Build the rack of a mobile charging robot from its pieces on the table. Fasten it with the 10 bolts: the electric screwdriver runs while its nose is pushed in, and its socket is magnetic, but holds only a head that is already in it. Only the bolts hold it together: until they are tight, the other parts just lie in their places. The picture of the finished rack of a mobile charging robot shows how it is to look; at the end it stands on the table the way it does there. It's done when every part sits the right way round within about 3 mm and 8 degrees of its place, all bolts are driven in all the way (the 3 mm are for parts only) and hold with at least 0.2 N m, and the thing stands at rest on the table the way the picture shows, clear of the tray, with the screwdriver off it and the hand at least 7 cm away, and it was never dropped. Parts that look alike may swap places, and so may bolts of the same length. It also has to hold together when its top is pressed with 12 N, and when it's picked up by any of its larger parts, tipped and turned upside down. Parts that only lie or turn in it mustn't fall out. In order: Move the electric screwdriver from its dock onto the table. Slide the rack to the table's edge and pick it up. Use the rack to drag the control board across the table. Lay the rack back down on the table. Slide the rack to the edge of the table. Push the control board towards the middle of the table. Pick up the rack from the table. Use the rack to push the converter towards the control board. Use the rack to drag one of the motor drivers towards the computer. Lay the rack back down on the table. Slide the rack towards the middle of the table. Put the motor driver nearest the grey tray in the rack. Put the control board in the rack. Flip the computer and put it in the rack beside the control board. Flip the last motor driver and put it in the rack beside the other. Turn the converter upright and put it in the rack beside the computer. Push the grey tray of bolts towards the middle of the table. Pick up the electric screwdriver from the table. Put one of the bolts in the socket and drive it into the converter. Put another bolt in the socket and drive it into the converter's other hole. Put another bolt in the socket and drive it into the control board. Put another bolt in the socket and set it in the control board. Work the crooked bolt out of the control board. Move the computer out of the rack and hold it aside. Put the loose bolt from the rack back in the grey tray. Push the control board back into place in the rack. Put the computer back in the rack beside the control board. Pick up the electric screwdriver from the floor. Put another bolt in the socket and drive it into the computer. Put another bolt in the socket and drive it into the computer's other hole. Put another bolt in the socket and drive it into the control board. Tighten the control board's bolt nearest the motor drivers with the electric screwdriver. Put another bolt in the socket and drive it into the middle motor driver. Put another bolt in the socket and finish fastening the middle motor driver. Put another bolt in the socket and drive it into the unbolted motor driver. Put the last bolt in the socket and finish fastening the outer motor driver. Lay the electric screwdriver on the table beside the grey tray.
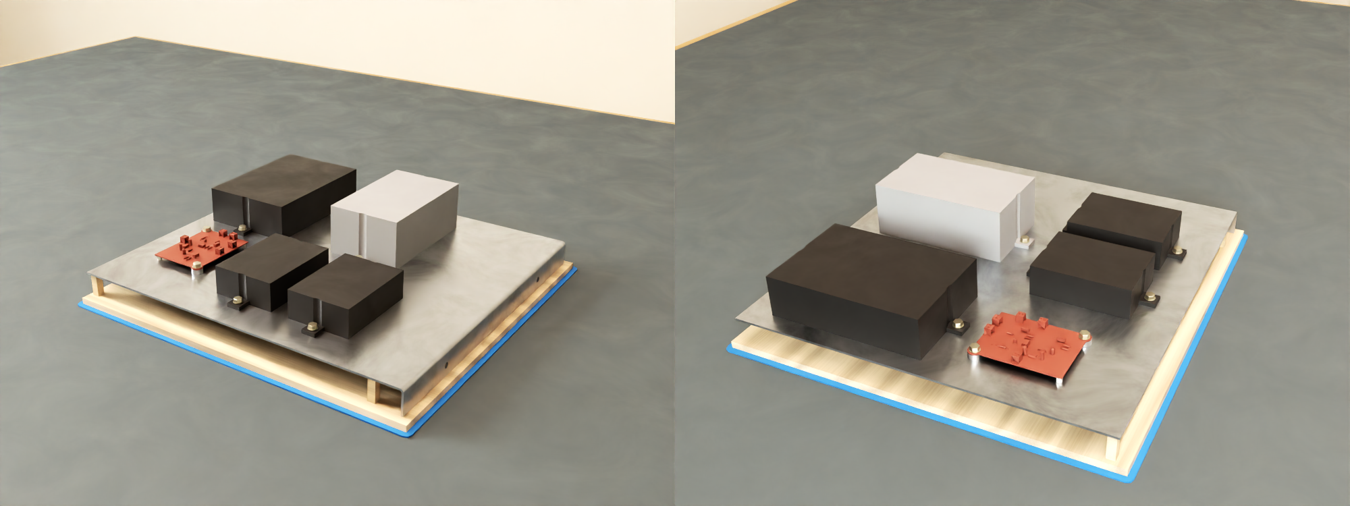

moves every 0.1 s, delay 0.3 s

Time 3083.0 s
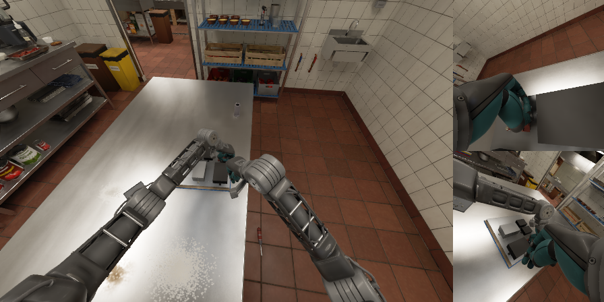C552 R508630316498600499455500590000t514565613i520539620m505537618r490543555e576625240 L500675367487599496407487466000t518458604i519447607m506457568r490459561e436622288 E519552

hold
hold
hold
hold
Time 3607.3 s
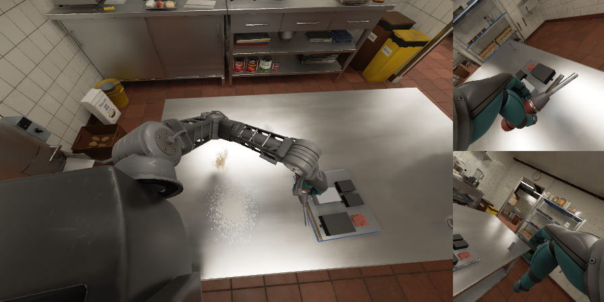C560 R610591197542587526574450545087t515496625i521598625m503597625r487598622e521619118 L565635293492600503401491513029t516474624i524430625m506430625r490457556e484617347 E580560

B507527547
B506522541
B506518534
B505514527
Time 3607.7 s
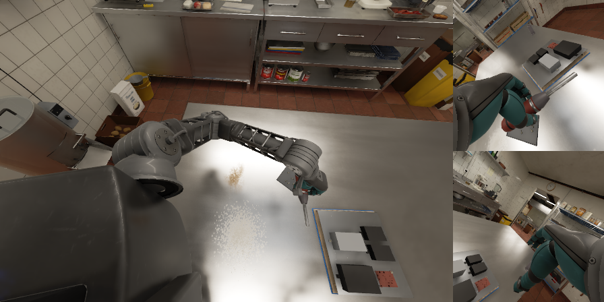C560 R613592198543587525575450544087t515496625i521598625m503597625r487598622e523619122 L569636294492600503401491514029t516474624i524430625m506430625r490457556e488617351 E580560

B504510520
Lt500484496 B502506513
hold
Lm500509496
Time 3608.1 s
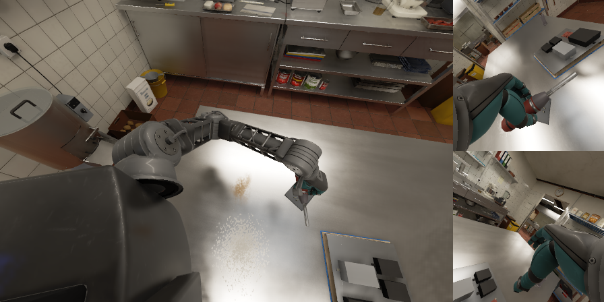C560 R612593194543587525575450544087t515496625i521598625m503597625r487598622e523621119 L569637290492600503401491515029t516474624i524430625m506430625r490457556e486619348 E580560

hold
hold
Li499507499m499509497
hold
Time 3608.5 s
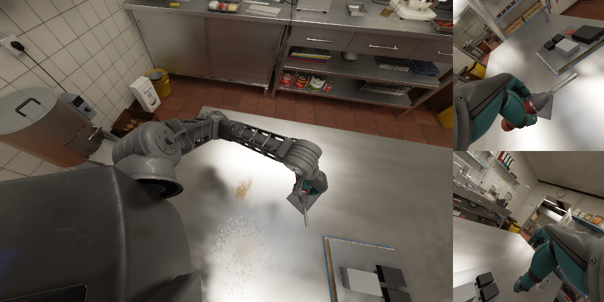C560 R611593192543587525575450543087t515496625i521598625m503597625r487598622e523621120 L569637289492600503402491515029t516474624i524430625m507430625r490457556e486619348 E580560

hold
hold
hold
hold
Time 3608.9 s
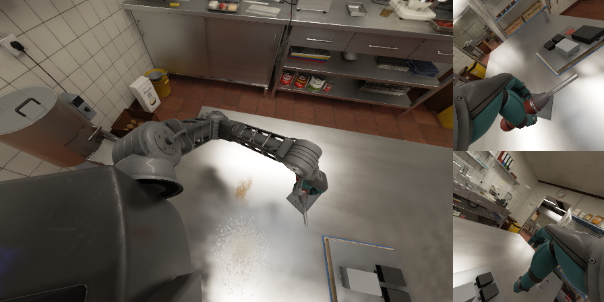C560 R611593192543587525575450543087t515496625i521598625m503597625r487598622e523621120 L569637289492600504402491515029t516474624i524430625m506430624r490457556e486619348 E580560

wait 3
E497501
E483502
E458504
Lt501484495 E425507
E393511
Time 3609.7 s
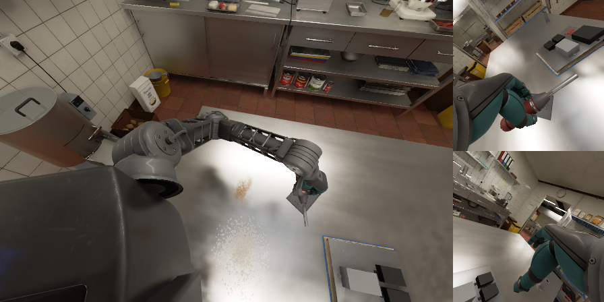C560 R611593192543587525575450543087t515496625i521598625m503597625r487598622e523621120 L569637289492600504402491515029t516474624i524430625m506430624r490457556e486619348 E580560

E366513
E347515
E338516
E339516
